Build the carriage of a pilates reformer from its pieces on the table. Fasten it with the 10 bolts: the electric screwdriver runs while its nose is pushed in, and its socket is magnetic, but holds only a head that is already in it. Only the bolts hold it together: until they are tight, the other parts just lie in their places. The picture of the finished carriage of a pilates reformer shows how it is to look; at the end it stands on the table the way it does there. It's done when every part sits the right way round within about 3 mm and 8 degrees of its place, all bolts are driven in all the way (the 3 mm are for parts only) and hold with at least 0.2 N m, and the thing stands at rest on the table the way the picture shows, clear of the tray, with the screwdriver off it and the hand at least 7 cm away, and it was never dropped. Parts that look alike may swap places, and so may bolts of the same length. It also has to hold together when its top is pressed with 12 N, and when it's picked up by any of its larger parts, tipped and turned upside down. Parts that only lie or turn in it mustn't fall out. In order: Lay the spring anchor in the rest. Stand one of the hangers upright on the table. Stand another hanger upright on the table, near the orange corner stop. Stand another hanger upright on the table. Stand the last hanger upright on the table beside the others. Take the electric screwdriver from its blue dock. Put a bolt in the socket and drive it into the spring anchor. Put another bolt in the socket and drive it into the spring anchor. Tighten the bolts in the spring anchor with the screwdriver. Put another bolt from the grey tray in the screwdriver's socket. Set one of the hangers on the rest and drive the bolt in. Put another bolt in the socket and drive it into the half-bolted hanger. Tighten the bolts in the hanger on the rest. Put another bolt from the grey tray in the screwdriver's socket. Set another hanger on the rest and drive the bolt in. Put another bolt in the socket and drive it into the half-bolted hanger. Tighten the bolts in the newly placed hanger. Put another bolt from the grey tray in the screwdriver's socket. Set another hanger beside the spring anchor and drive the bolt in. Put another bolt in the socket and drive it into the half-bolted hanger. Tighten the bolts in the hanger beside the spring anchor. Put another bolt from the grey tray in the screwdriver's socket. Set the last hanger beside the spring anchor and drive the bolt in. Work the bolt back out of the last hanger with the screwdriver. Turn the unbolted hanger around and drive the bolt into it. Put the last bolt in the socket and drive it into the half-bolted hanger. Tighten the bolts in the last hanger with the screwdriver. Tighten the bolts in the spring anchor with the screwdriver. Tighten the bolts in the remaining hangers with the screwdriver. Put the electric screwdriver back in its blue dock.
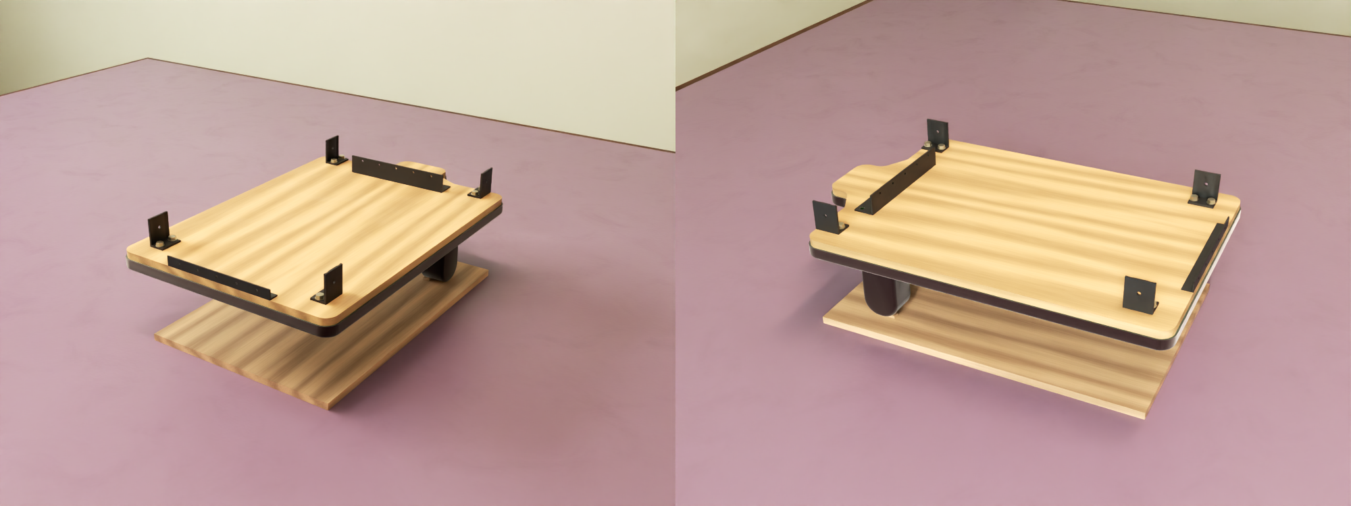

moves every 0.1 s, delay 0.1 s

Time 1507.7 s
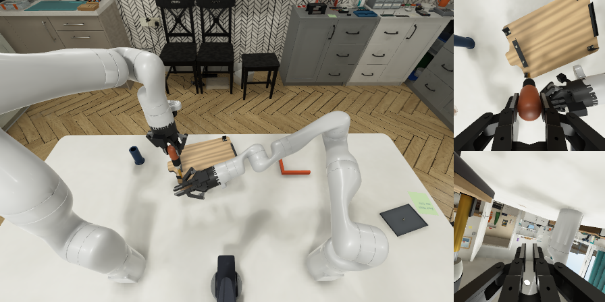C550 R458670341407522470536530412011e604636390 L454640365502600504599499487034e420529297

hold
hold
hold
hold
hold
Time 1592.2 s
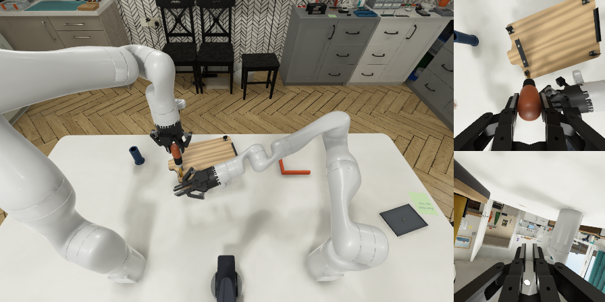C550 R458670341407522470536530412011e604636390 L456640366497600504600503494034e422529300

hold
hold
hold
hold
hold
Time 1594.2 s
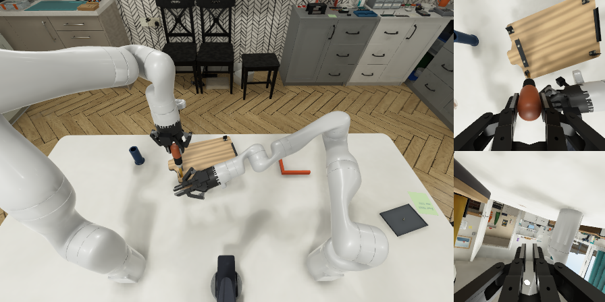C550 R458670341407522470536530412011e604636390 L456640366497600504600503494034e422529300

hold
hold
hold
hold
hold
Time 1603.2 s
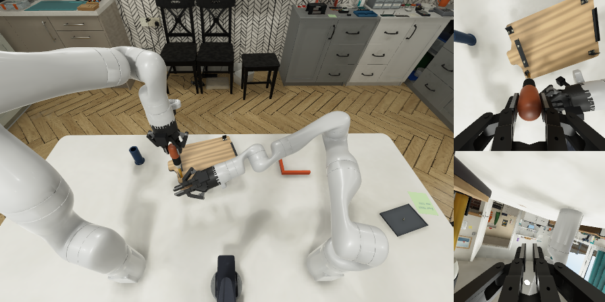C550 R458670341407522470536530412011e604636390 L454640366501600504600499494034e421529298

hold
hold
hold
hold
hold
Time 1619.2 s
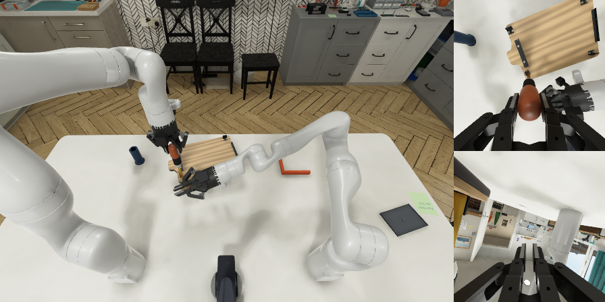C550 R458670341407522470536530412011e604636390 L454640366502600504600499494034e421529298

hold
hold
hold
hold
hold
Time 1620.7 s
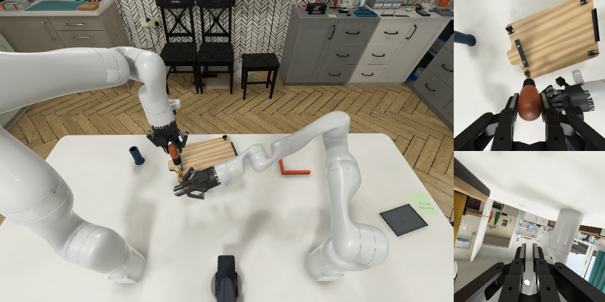C550 R458670341407522470536530412011e604636390 L454640366502600504600499494034e421529298

hold
hold
hold
hold
hold
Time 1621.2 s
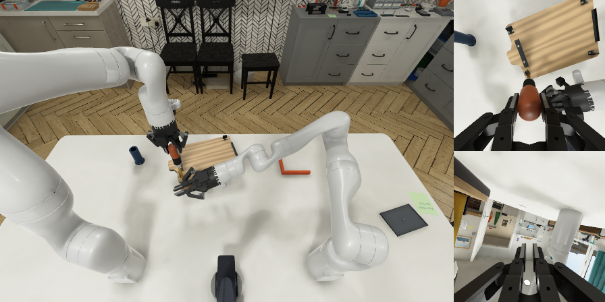C550 R458670341407522470536530412011e604636390 L454640366502600504600499494034e421529298

hold
hold
hold
hold
L500499500500500500515
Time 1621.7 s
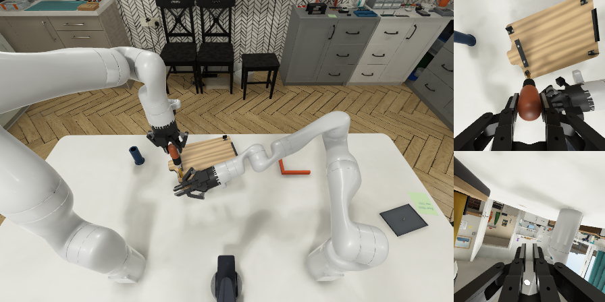C550 R458670341407522470536530412011e604636390 L454640366501600504600499494034e421529298

L500499500500500500510
hold
hold
hold
hold
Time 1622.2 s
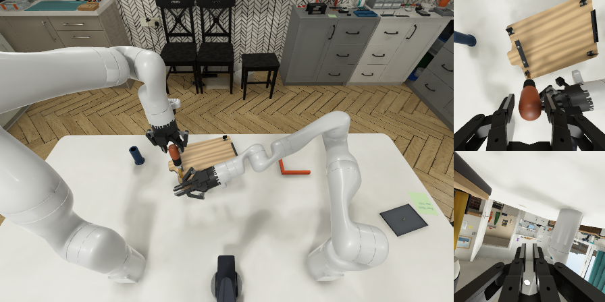C550 R458670341407522470536530412011e604636390 L454640366502600504600499494049e421529298

L500501500500500500505
hold
hold
hold
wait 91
L500500499500504500506
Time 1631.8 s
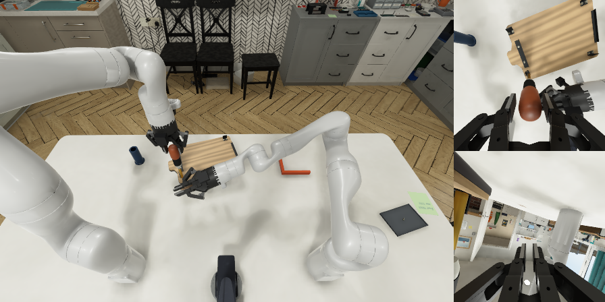C550 R458670341407522470536530412011e604636390 L454640366502600504600499494044e421529298

L500502499499513500500
L501503499499521501500
L501503500499523501500
L501501500500523501500
L500502500499523501500
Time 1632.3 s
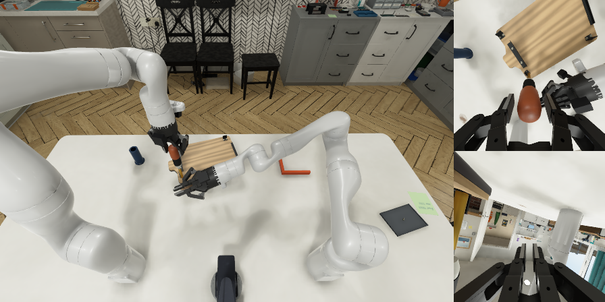C550 R458670341407522470536530412011e604636390 L454641366502600503595499469050e421529299

L500502499499524501500
L499502499500523501500
L500502499500523501500
L500501499500523501500
L500500500500523500500
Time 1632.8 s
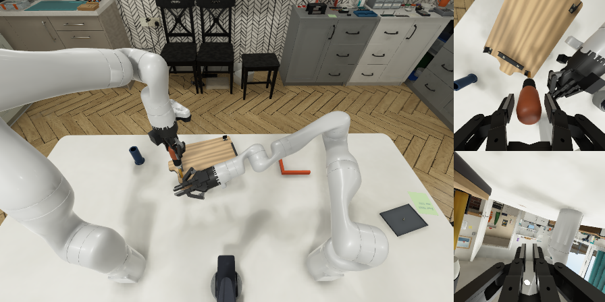C550 R458670341407522470536530412011e604636390 L455642366501600502573501431050e421529300

L500499500500523500500
L500500500500523500500
L500501500500523500500
L500501500500523500500
L500500500500523501500
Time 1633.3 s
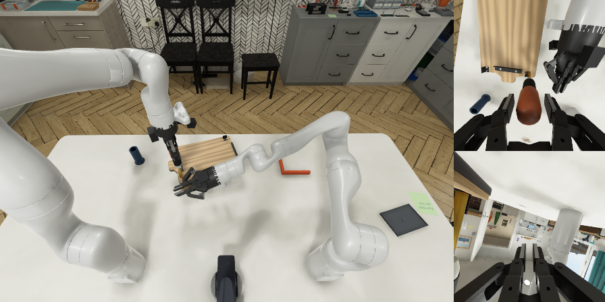C550 R458670341407522470536530412011e604636390 L455642366501600502537501407050e420530301

L499499500500523501500
L500499500500523500500
L500500500500523500500
L500500500500523500500
L500501500500523500500
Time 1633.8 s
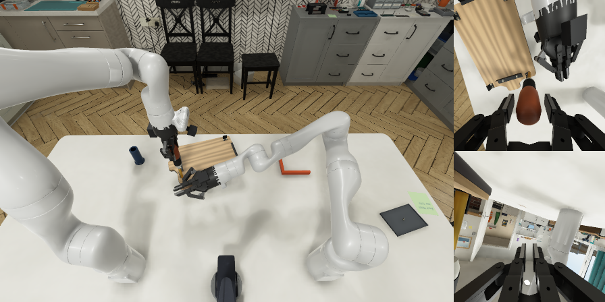C550 R458670341407522470536530412011e604636390 L455642366501600501494502400050e419530301

L501500500500523500500
L500500500500523501500
L499499501500523501500
L500500500499523500500
L500500500500523500500
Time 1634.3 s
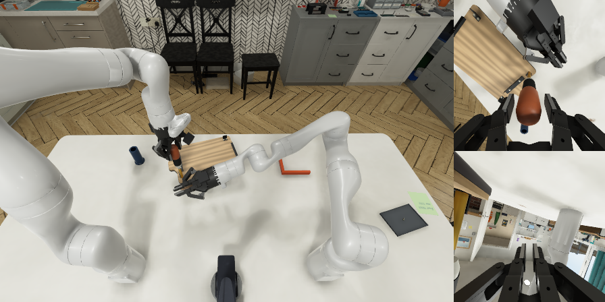C550 R458670341407522470536530412011e604636390 L455642366501600501453501412050e419530302

L500501500500523501500
L500500500500523501500
L500500500500523500500
L501500500500523500500
L501500500500523500500
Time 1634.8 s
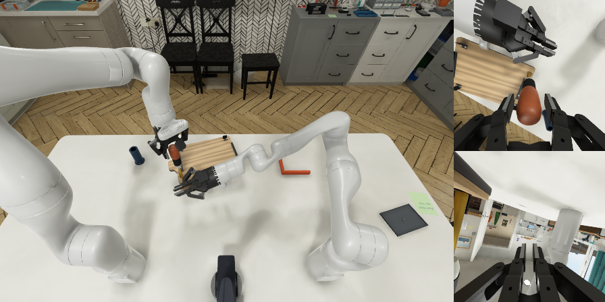C550 R458670341407522470536530412011e604636390 L456642365501600501420501440050e418530303

L500500500500523500500
L500500500500523500500
L500500500500523501500
L499500500500523501500
L500500500500523500500
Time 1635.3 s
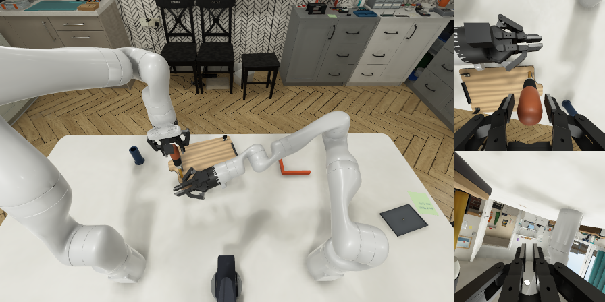C550 R458670341407522470536530412011e604636390 L456642365501600501403501475050e417530303

L500501500500523500500
L500501500500523501500
L500500500500519501500
hold
L500500500500502500500
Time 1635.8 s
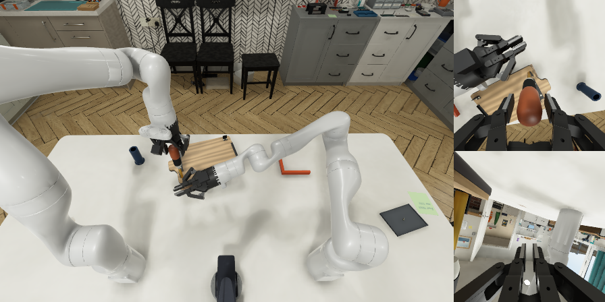C550 R458670341407522470536530412011e604636390 L456642365500600500402500521050e416530304

hold
hold
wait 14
L500500501499500500500
hold
L500500501499500500500
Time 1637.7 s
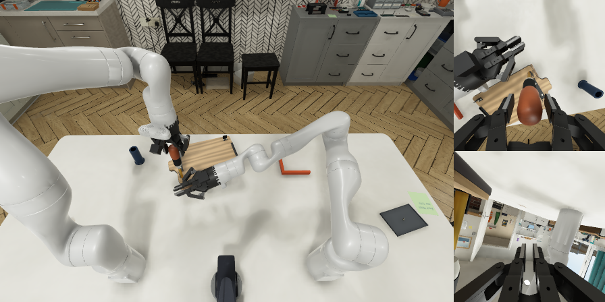C550 R458670341407522470536530412011e604636390 L456642365500600500403500523050e416530304

hold
hold
L500500500500500500460
L500500500500500500460
L500500500500500500460
hold
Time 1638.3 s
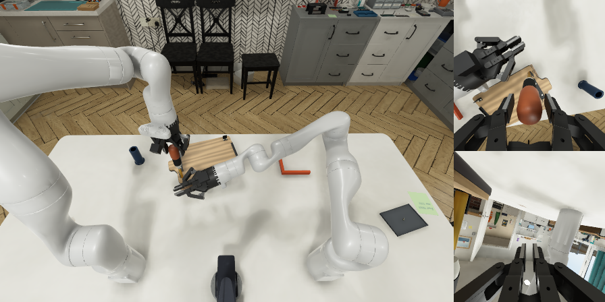C550 R458670341407522470536530412011e604636390 L456642365500600499403500523050e416530305

L500500500500500500490
L500500500500500500490
L500500500500500500490
hold
hold
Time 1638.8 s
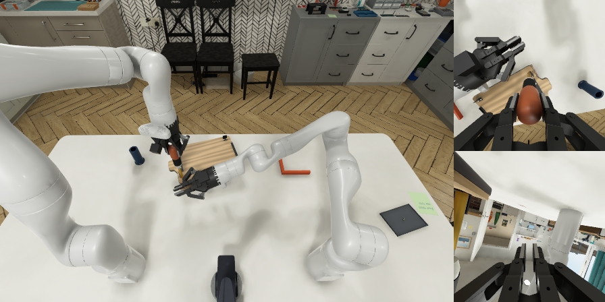C550 R458670341407522470536530412011e604636390 L456642365500600499403500523034e416530305

hold
hold
hold
hold
hold
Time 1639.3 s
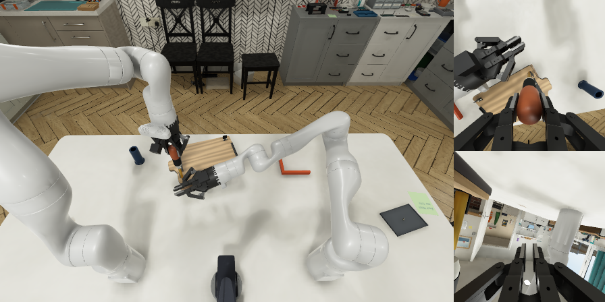C550 R458670341407522470536530412011e604636390 L456642365500600499403500523034e416530305

hold
hold
hold
hold
hold
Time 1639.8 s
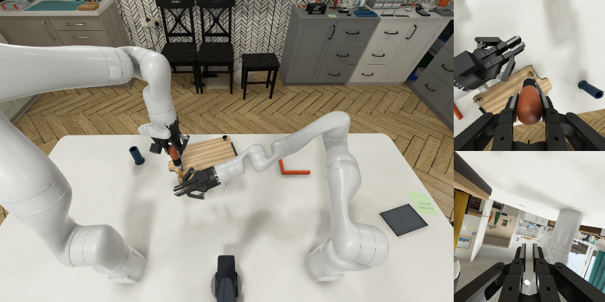C550 R458670341407522470536530412011e604636390 L456642365500600499403500523034e416530305

hold
hold
hold
hold
hold
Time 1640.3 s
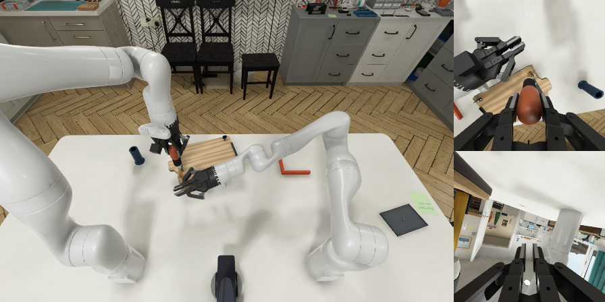C550 R458670341407522470536530412011e604636390 L456642365500600499403500523034e416530305

hold
hold
hold
hold
hold
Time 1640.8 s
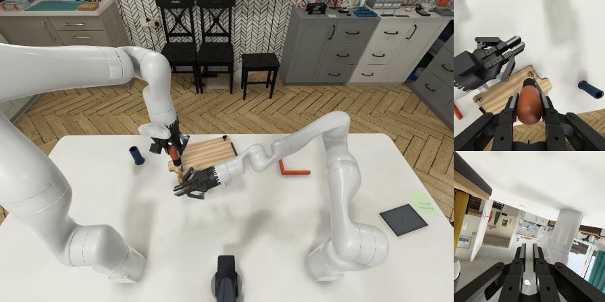C550 R458670341407522470536530412011e604636390 L456642365500600499403500523034e416530305

hold
hold
hold
hold
hold
